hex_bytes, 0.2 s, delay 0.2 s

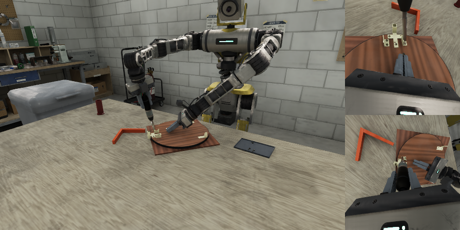R -132 299 894, 16 97 19, 83 -24 50, 30. L -33 447 922, -79 61 3, 6 1 100, 2. Base. Camera 481, -1 37 93, 100 4 0

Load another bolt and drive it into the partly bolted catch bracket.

800800800800800800D05800800800800800800FFF800800800
